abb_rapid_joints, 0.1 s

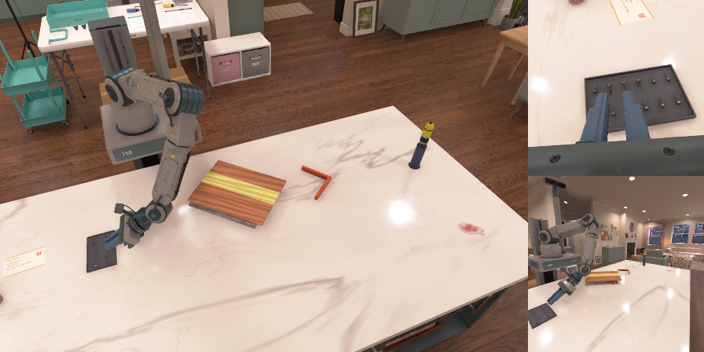R joints -27 70 -33 109 -44 34 -30, 472 -194 68, -14 -83 -54, -99 16 1, 15. Torso joints 593. Base. Camera 1300 31 1047, -66 26 -70, 38 92 -1
MoveAbsJ [-26.9,69.7,-33.2,109.4,-43.6,33.9,-30.0], vmax, fine, tool0;
g_MoveTo 14.6;
Set_torso [593.0];
Set_base [0.0,0.0,0.0];

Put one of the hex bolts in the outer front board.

MoveAbsJ [-27.3,74.8,-34.1,107.3,-44.2,32.9,-27.2], vmax, fine, tool0;
Set_base [-0.1,0.0,0.0];
